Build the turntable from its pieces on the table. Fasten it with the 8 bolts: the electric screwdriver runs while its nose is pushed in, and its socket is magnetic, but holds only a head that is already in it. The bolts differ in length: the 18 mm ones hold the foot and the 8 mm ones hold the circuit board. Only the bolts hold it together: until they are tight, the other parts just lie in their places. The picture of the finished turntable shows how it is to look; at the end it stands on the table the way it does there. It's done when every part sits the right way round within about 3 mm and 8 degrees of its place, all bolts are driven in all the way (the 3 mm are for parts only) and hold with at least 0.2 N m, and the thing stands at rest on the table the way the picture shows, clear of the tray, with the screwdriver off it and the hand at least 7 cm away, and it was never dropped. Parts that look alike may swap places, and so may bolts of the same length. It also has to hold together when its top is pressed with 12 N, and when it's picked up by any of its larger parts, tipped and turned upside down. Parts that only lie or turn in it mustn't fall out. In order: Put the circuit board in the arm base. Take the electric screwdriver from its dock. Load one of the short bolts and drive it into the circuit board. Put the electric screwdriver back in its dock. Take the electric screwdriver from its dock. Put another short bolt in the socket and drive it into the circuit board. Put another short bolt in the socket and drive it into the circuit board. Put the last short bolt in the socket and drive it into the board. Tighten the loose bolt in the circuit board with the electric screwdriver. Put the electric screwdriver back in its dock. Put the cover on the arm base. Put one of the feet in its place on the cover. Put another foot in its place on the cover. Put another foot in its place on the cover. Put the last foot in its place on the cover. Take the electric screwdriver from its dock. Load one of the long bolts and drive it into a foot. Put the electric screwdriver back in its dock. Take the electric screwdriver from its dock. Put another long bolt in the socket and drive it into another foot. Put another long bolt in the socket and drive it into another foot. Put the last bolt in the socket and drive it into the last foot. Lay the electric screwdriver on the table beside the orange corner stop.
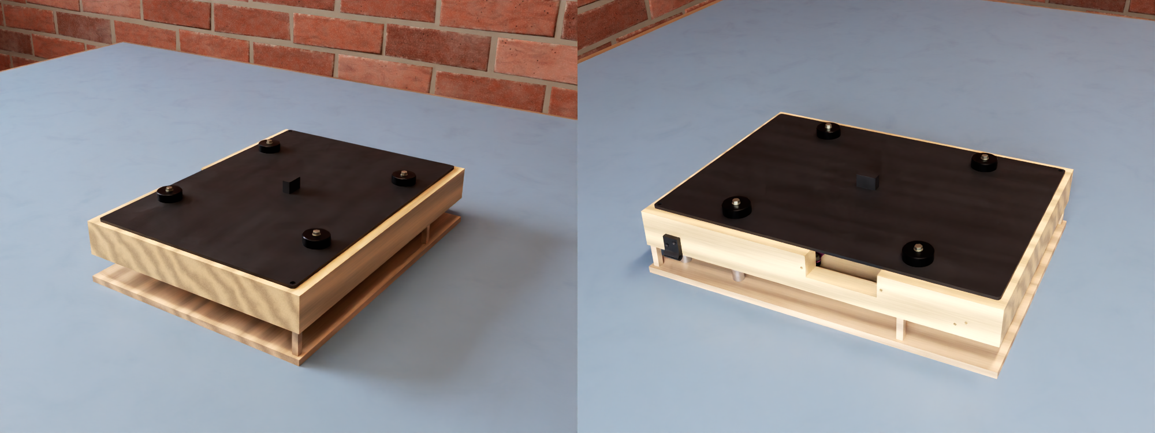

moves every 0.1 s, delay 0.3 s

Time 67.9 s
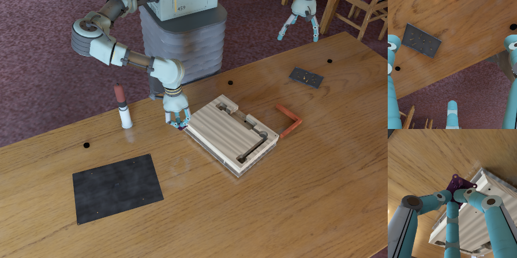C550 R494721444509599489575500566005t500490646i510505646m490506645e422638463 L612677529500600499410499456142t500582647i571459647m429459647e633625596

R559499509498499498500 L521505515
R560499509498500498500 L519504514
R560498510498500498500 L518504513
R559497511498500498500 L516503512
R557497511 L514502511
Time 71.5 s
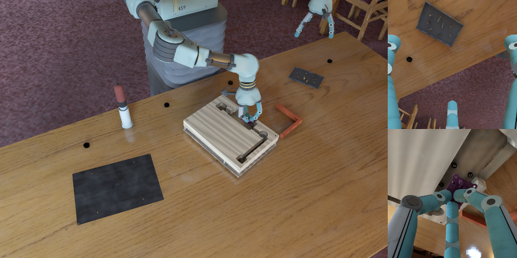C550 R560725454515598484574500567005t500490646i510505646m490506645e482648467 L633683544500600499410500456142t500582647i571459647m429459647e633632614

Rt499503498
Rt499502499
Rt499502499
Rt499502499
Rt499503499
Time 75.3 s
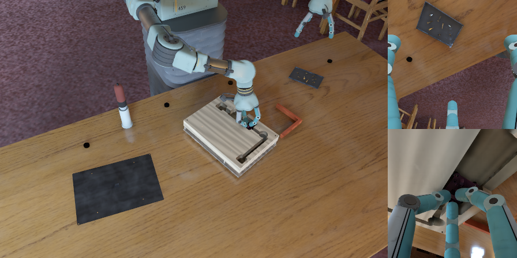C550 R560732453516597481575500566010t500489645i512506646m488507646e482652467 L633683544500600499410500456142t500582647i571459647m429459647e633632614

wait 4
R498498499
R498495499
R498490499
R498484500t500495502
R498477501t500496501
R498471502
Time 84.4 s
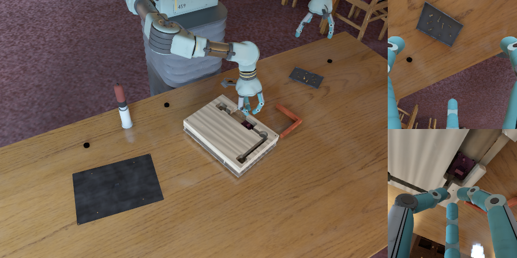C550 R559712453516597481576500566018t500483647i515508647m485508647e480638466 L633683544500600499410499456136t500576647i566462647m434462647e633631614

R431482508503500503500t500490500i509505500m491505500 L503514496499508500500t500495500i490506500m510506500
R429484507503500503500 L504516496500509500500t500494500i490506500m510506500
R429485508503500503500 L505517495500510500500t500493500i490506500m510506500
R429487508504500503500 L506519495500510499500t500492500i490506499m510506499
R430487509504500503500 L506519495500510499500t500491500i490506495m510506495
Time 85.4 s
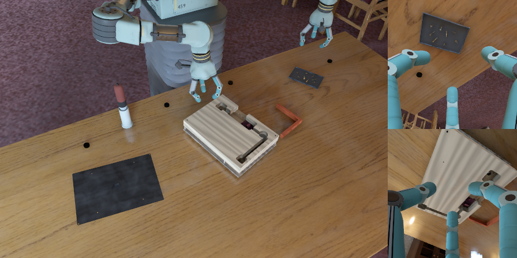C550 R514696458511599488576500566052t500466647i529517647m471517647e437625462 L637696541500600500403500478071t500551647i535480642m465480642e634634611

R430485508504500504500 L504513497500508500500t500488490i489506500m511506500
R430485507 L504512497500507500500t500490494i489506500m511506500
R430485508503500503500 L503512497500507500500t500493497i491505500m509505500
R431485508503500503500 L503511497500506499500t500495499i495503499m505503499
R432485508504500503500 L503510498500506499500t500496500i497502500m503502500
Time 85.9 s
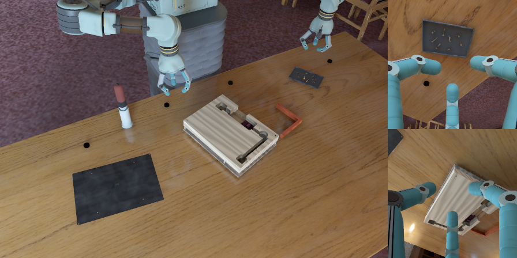C550 R486691461507599492576500565052t500466647i529517647m471517647e410623469 L640703539499600499400499490037t500533635i520488633m480488633e634636609

R435486507503500504500 L503509498500505499500t500495500
R440488507503500503500 L503508498500505500500t500490500
R446489507503500503500 L502507498500504500500t500496499i496502498m504502498
R454491506 L501506499500504500500t500492496i489506492m511506492
R462493504502500502500 L501505499t500489492i483509486m516509486
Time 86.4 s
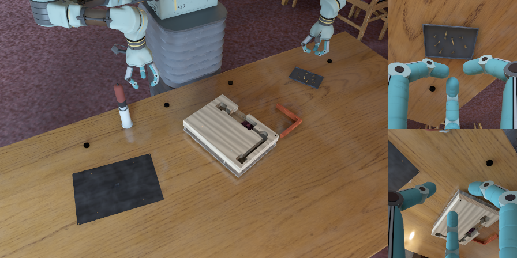C550 R458685464504600497576499565052t500466647i529517647m471517647e386626484 L641708538500600499400500499017t500523633i511493633m489493633e635638607

R471494503501500502500 L500504500499502500500i487508489m513508489
R478495503 L500502500499502500500t500494497i491504493m509503493
R487496502 Lt500500504i505495504m495495504
hold
L500499501
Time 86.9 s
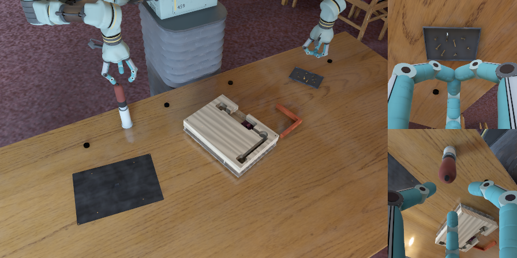C550 R439682466501600500576499565052t500466647i529517647m471517647e375632496 L642711537500600500400500504000t500512628i506499628m494499628e635638606

hold
hold
hold
hold
hold
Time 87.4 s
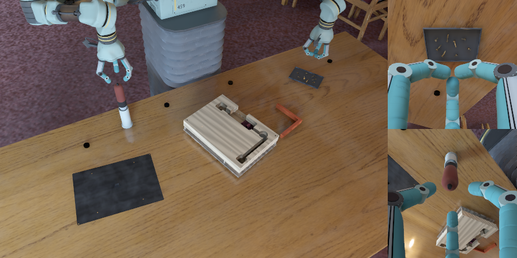C550 R436681466500600500576500565052t500466647i529517647m471517647e373633497 L642712537500600499400500505008t500512632i510494632m489494632e635639606

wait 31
R499500500t500497500i503502500m497501500
R500507498
R500516496501500500500
R500527495t500498500m498501500
R499535495
R499539497m499501500
R499540499
R500540502
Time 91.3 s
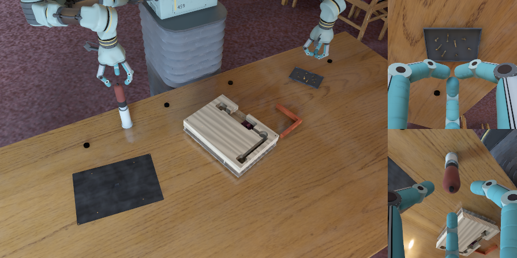C550 R436685465500600501576500565058t500463647i532519647m468518647e373634497 L642712537500600499400500505008t500512632i510494632m489494632e635639606

R500540503
R500537503
R499532502
R499525502
R499518501
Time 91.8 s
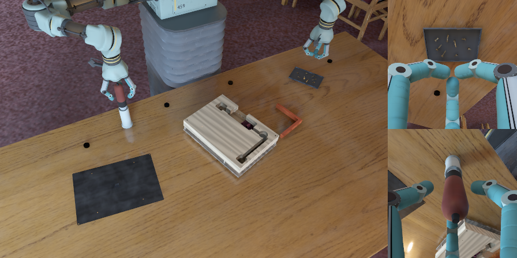C550 R436702464500600501576499565059t500462647i532519647m467519647e373638496 L642712537500600499400500505008t500512632i510494632m489494632e635639606

R499511501
hold
hold
hold
hold
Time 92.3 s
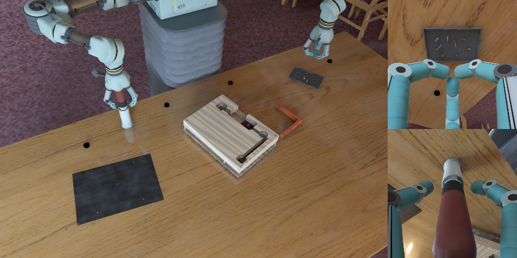C550 R436712465500600501576499565059t500462647i532519647m467519647e374640496 L642712537500600499400500505008t500512632i510494632m489494632e635639606

hold
Rt500504500i497498500m503498500
Rt500512500i489494500m510494500
Rt500512500i489494500m511494500
Rt500512500i489493500m511494500
Rt500512500i489494500m511494500
Rt500505498i492495496m506496497
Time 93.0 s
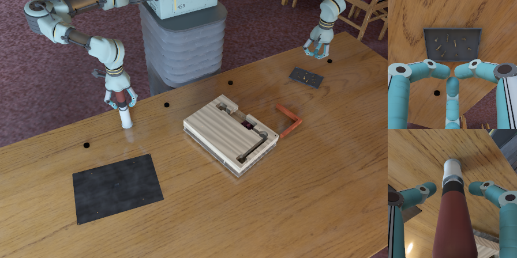C550 R436713465500600501576500565047t500469647i527516647m472516647e374640496 L642712537500600499400500505008t500512632i510494632m489494632e635639606

Rt500513493i480488488m517490490
Rt500523486i469481477m525486481
Rt500525485i468480476m525486481
Ri468480476
hold
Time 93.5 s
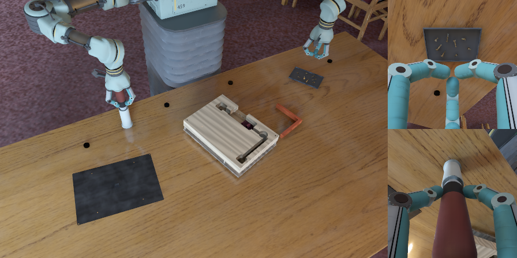C550 R436713465500600501576499565028t500477646i521513647m484509645e374640496 L642712537500600499400500505008t500512632i510494632m489494632e635639606

hold
Ri468479476
Rm524486483
hold
hold
hold
Rm524487483
hold
hold
Ri469478476
hold
hold
hold
hold
hold
hold
Rm523487484
hold
hold
Ri469478475
hold
hold
hold
hold
hold
Ri469477475
hold
hold
hold
Rm523488485
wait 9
Rm522488485
hold
hold
Ri469477474
hold
hold
Rt500525486
Rm522488486
Ri469476474
hold
hold
hold
hold
hold
Rm521488486
hold
hold
hold
hold
hold
Ri468476473
Rt501525485
hold
Rt501525485
Rt501525485m521489487
hold
hold
hold
Rm520489487
Rt501525485
Rt501525485
Rt501525485
hold
hold
hold
hold
Rm520489488
hold
hold
Rt501525485i468476472
Rt501525485
hold
Rt501525485i468476473
R500497500t501525485 L499499501
R499488501t501525485 L499500501500498500500
R499477501t501525485 L499502502500497500500
R499463501t501526485i468476472 L498503504500495500500
R500453501t501526485m520490488 L498504506500495500500
R500447501t501526485 L498505507500493500500
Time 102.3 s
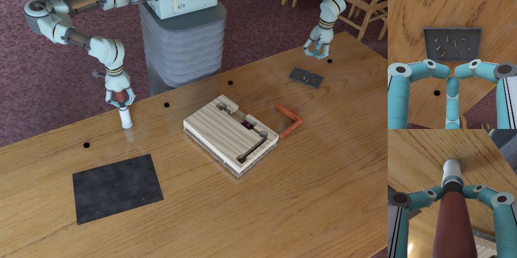C550 R436712465500600501576499565026t500478645i520512646m485509644e374640496 L642712537500600499400500505008t500512632i510494632m489494632e635639606

R501445501t501526485 L498506506500493500500
R506445501t501526485 L497508505500491500500
R515449501500501500500t501526485e514477486 L496508505500490500500
R532458502500503500500t501526485m519490488 L496509506500489500500
R549469504500504501500t501526485 L496509507500489500500
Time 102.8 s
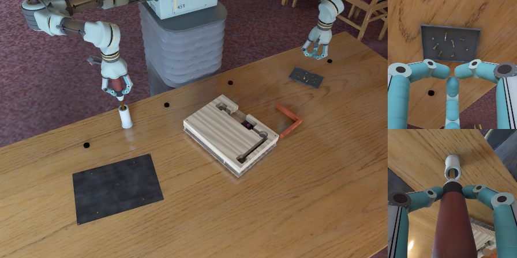C550 R436695465500600501576499565026t500478645i520512646m485508644e373637497 L641714538500600499400499497008t500512632i510494632m489494632e635640607

R562477506500505501500t501526485 L496509507500489500500
R569482507501505500500t501526485i468475472 L496509507500489500500
R571484507501505500500t501526485 L496510507500489500500
R570485507500505499500t501526485e562474463 L495510508500488500500
R569484506500505499500t501526485 L495510509500488500500
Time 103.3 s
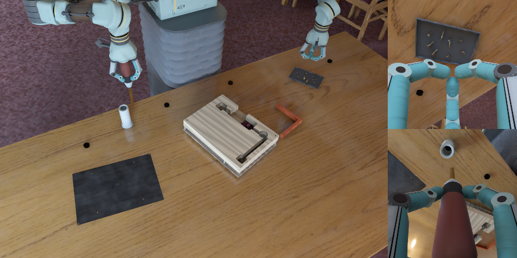C550 R449680465500600500578500563026t500478645i520512646m485508644e382627488 L640718540500600499402500483008t500512632i510494632m489494632e635642609

R568484506500506499500t501526485 L495510509500488500500
R568483507500506499500t501526485 L495510508499489500500
R567483507500506499500t501526485 L495510507499489500500
R567483507500505499500t501526485 L495510507500489500500
R567483507500505500500t501526485 L495509507500489500500
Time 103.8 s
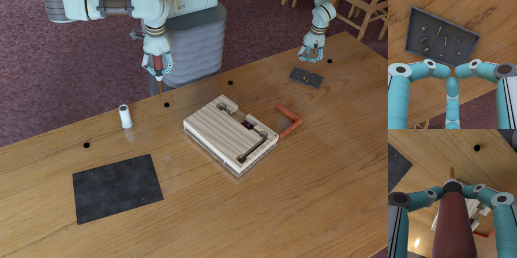C550 R478674467499600501582500557026t500478645i520512646m485509644e407616473 L638723543500600500406500467008t500512632i510494632m489494632e634643611

R567483507500505500500t501526485m519489489 L495508507500489500500
R568483507499506500500t501526485 L496508506500490500500
R566483506499506499500t501526485 L496507506500491500500
R565482505499505499500t501526485 L496506506500492500500
R565482505500505499500t501526485 L496505506500492500500
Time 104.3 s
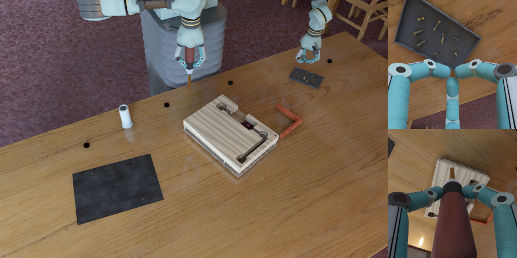C550 R505668470499600501586500550026t500478645i520512646m485509644e434610466 L637727546500600499412499453008t500512632i510494632m489494632e634645613

R566482506500505499500t501526485 L496504505500492500500
R566483506500505499500t501526485 L497504504500493500500
R563484506500505499500t501526485 L497505504500494500500
R558486505499505499500t501526485 L497504504500495500500
R551487505499504499500t501526485 L497503503500495499500
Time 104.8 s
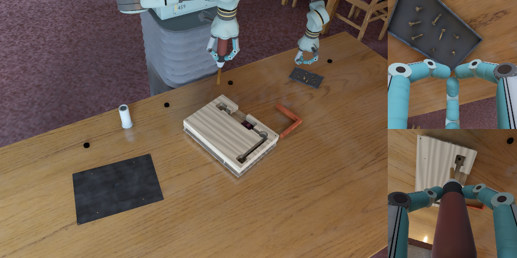C550 R533662471499600501590500543026t500478645i520512646m485509644e462606469 L636730548500600499418499442008t500512632i510494632m489494632e634646614

R542489504499504499500t501526485 L497502503500496499500
R534490504t501526485m518489489 L497502502500497499500
R526492503t501526485 L497501502500497500500
R519493503500502500500t501526485
R511495502t501526485 L498499501
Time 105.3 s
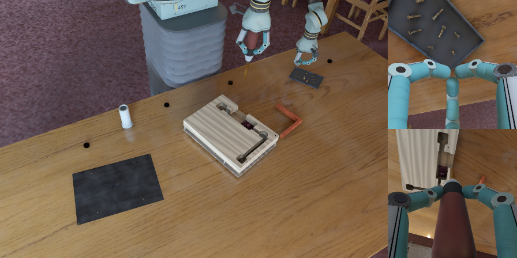C550 R557657473500600501593500538026t500478645i520511646m485509644e485604478 L635733549500600499423500436008t500512632i510494632m489494632e634647615

R505496501t501526485 L498499501
R500497501499500499500t501526485
Rt501526485
Rt501526485
Rt501526485
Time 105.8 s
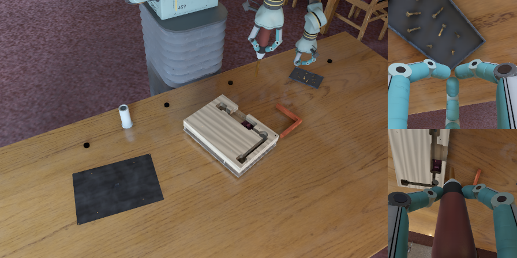C550 R565655474499600501594500535026t500478645i520511646m485509644e495604484 L635733549500600499425500434008t500512632i510494632m489494632e634647615

Rt501526485
Rt501526485
Rt501526485
Rt501526485
Rt501526485
Rt501526485
Rt501526485
Rt501526485i468476471
Rt501526485
Rt501526485
Rt501526485
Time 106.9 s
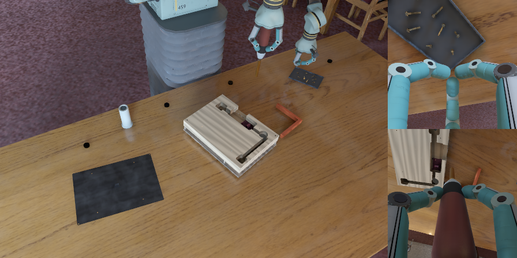C550 R565655474500600500594500535026t500478645i520511646m485509644e494603483 L635733549500600499425500434008t500512632i510494632m489494632e634647615

Rt501526485
Rt501526485
Rt501526485
Rt501526485
Rt501526485
Rt501526485
Rt501526485
Rt501526485
Rt501526485
Rt501526485
Rt501526485
Rt501526485
Rt501526485
Rt501526485
Rt501526485m517489489
Rt501526485
Rt501526485
Rt501526485i468475472
Rt501526485
Rt501526484
Rt501526484
Rt501526484
Rt501526485
Rt501526485
Rt501526485
Rt501526485
Rt501526485
Rt501526485
Rt501526485
Rt501526485
Rt501526485
Rt501526485
Rt501526485
Rt501526485i468475471
Rt501526485
Rt501526485
Rt501526485
Rt501526485
Rt501526485
Rt501526485
Rt501526485
Rt501526485
Rt501526485
Rt501526485
Rt501526485
Rt501526485
Rt501526485
Rt501526485
Rt501526485
Rt501526485
Rt501526485
Rt501526485
Rt501526485
Rt501526485
Rt501526485
Rt501526485
Rt501526485
Rt501526485
Rt501526485
Rt501526485
Rt501526485
Rt501526485
Rt501526485
Rt501526485
Rt501526485
Rt501526485
Rt501526485 L499502501500501500500
Rt501526485 L499510501500504500500
Rt501526485 L499519501500506500500
Rt501526485 L499525500500508500500
Rt501526486 L500526500500507500500e502506486
Rt501526486 L500522500
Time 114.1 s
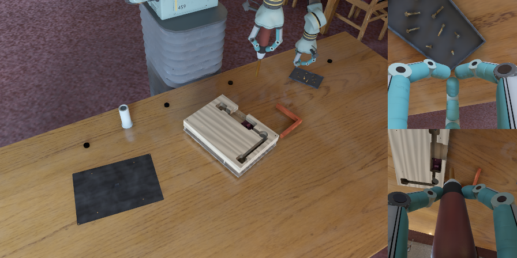C550 R565655474500600500594500535025t500478645i520511646m485508644e494603483 L635734549500600499424499435008t500512632i510494632m489494632e634647615

Rt501526486i468474471 L500517500499503499500
Rt501526485 L499512500
Rt501526485m517490490 L498508501
Rt501526485 L498504501500500500500
Rt501526485
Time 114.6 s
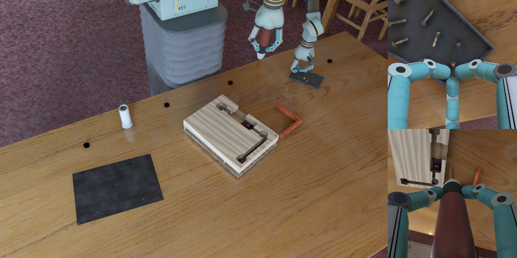C550 R565655474500600500594500535025t500478645i520511646m485508644e494604484 L635744549500600500419499441008t500512632i510494632m489494632e634650611

Rt501526485
Rt501526485
Rt501526485
Rt501526485
Rt501526485
Rt501526485m517489490
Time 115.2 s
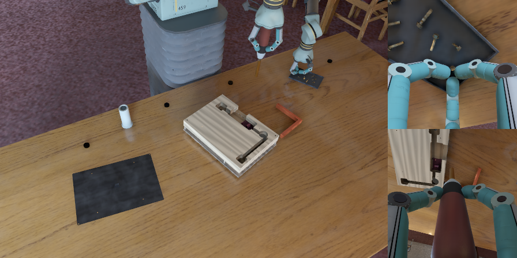C550 R565655474500600500594500535025t500478645i520511646m485508644e494604484 L635747549500600499419499442008t500512632i510494632m489494632e634651610

Rt501526485
Rt501526485 L499499501
Rt501526485 L499501501
Rt501526485 L499502501
Rt501526485 L498503501
Rt501526485 L498503501
Rt501526485 Lt500498501i499501501m502500501
Rt501526485 L499502501t500496501i497502501m503502501
Rt501526485 L499501501t500496501
Rt501526485 Lt500496501i497502501m503502501
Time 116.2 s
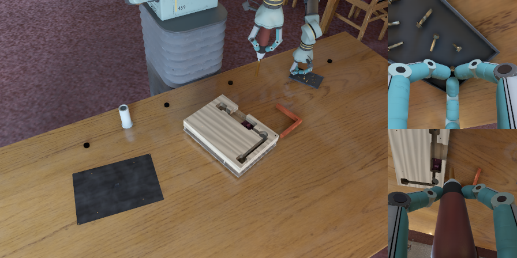C550 R565655474500600500594500535026t500478645i520511646m485508644e494604484 L635747549500600499419499442008t500512632i510494632m490494632e634651610

Rt501526485 Lt500496501i496502501m504502501
Rt501526485 Lt500501500i501500500
Rt501526485 Lt500499499i498502499m502501499
Rt501526485 Lt500497497i496503496m504502496
Rt501526485
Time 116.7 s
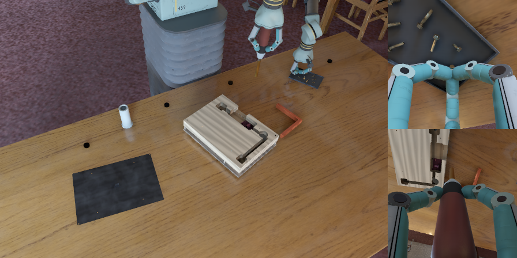C550 R565655474500600500594500535026t500478645i520511646m485508644e494604484 L635747549500600499419499442000t500507633i507495633m493496633e634651610

Rt501526485 L498502501m504502497
Rt501526485
Rt501526485 Le498512502
Rt501526485 L498500501
Rt501526485 L498497502
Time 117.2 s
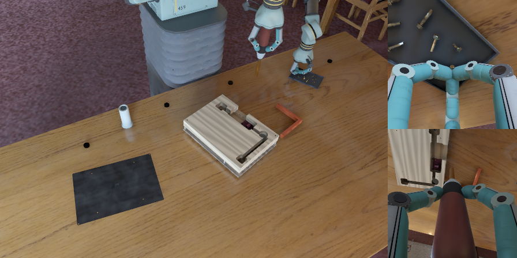C550 R565655474500600500594500535026t500478645i520511646m485508644e494604484 L635747549500600499419499442000t500507632i507496632m493496632e634651610

Rt501526485 L498491502
Rt501526485m516489490 L498482501
Rt501526485 L499473500
Rt501526485 L499468500
Rt501526486 L499468500
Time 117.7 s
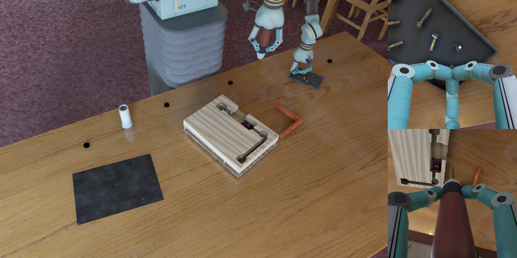C550 R565655474500600500594500535026t500478645i520511646m485508644e494603483 L635746549500600499419499442000t500507632i507495632m493496632e634653611

Rt501526486 L499473500
Rt501526486 L499479501
Rt501526485
Rt501526485 L499493501
Rt501526485
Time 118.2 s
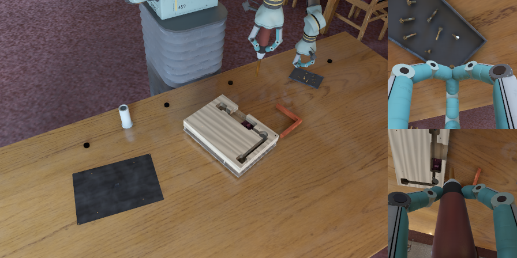C550 R565655474500600500594500535026t500478645i520511646m485508644e494603483 L635735549500600499419499442000t500507632i507495632m493496632e634650615

Rt501526485 L499498500
Rt501526485
Rt501526485
Rt501526485
Rt501526485
Rt501526485
Rt501526485
Rt501526485
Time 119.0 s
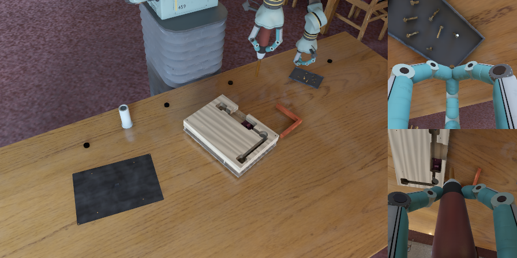C550 R565655474500600500594500535026t500478645i520511646m485508644e494603483 L635733549500600499419499442000t500507632i507495632m493496632e634649615

Rt501526485
Rt501526485
Rt501526485
Rt501526485
Rt501526485
Rt501526485
Rt501526485
Rt501526485
Rt501526485
Rt501526485m516490490
Rt501526485
Rt501526485
Rt501526485
Rt501526485
Rt501526485
Rt501526485
Rt501526485
Rt501526485
Rt501526485
Rt501526485
Rt501526485
Rt501526485
Rt501526485
Rt501526485
Rt501526485
Rt501526485
Rt501526485
Rt501526485
Rt501526485
Rt501526485
Rt501526485
Rt501526485i469474471
Rt501526485
Rt501526485
Rt501526486
R497498500501500500500t501526486 L498495500
R495499499501500498500t501526485 L497486500499501500500
R493501497502500497500t501526485 L494478497497502501500
R490503496503500494500t501526485 L485477489493504503500
R488504494504500493500t501526485 L476480480489506506500
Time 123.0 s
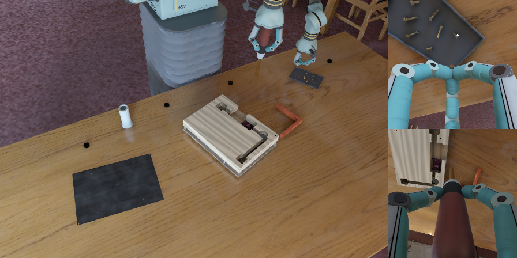C550 R565655474500600500594500535026t500478645i520511646m485508644e494603483 L635733549500600499419499442000t500507632i507495632m493496632e634649615

R485505493505500491500t501526485 L469484472485509508500
R484506492505500489500t501526486 L467486468483510510500
R482507491506500488500t501526486 L466486466482511510500
R481508490506500487500t501526486i468474471 L466486466481511511500
R479508489507500487500t501526485 L466486466481511510500
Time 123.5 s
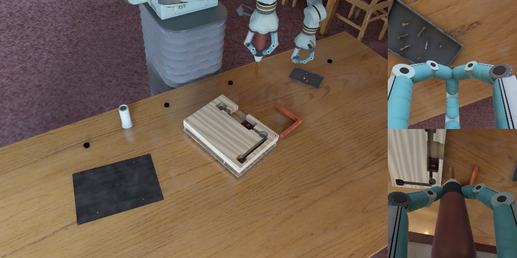C550 R562657472509599505593490535026t500478645i520511646m485508644e487606478 L628726542493599487415487449000t500507632i507495632m493496632e633647617

R479508489507500487500t501526485 L467487468480511510500
R479508488507500487500t501526486 L467487468481511510500
R479509488507500487500t501526486 L467486469480511510500
R479509489507500487500t501526486 L466486468480511510500
R479509489507500487500t501526486m516489490 L465486468480510510500
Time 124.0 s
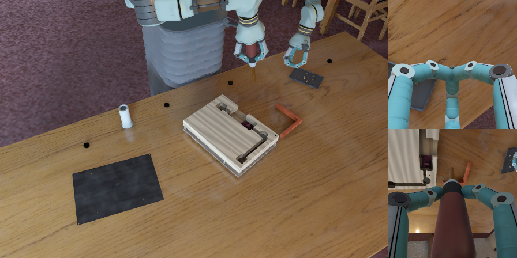C550 R555661467526596514590471533026t500478645i520511646m485508644e471615467 L614720528476590465412464469000t500507632i507495632m493496632e633649617

R479509489507500487500t501526486 L464487467479509509500e502509484
R479509489506500487500t501525486e465529493 L465487467479508508500
R479509489506500487500t501525486 L465487466478507507500
R479508489506500487500t501525486 L465486465478506506500
R480508490507500487500t501526486 L464486465477506506500
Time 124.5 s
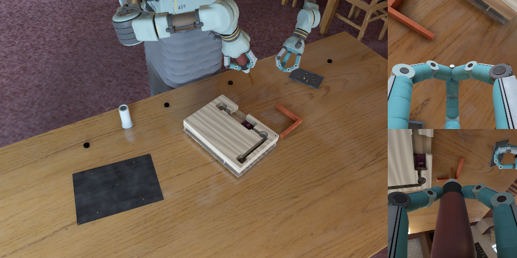C550 R548665463543587522582452530026t500478645i520511646m485508644e455627461 L600715514458574447415447494000t500507632i507495632m493496632e634652613

R481509491506500488500t501526486 L463487466477505505500
R483509491506500489500t501525486 L463487466477505505500
R484508491505500490500t501525486 L464487466477505505500
R485507492505500490500t501525486 L465487466477505505500
R486505493504500491500t501526486 L468488467478505505500
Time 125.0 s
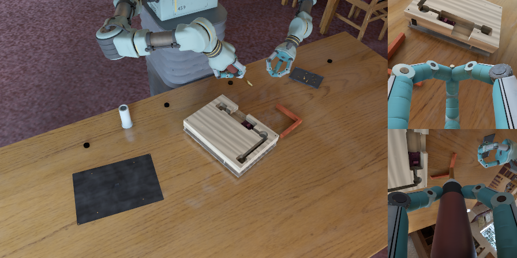C550 R541669459557576529573436525026t500477645i520511646m485508644e441639460 L586710499448551432420442518000t500507632i507495632m493496632e634658606

R488504494503500492500t501526486 L470490471480504505500
R489503495503500493500t501526486 L474491475483504504500
R491503496503500495500t501525486 L477492480486503504500
R493502497503500496500t501525486i469475471 L482493483488502503500
R494501497502500496500t501526486 L485495488491502502500
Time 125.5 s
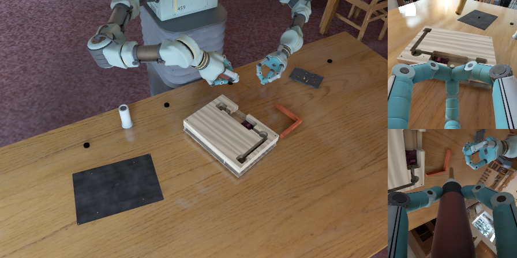C550 R537672455567567534564426521026t500477645i520510646m484508644e433647461 L573705485440525424426446541000t500507632i507495632m493496632e630674597

Rt501526486 L490496491493501501500
Rt501526486 L494497496496501501500
Rt501525486
Rt501525486
R499498501t501526486
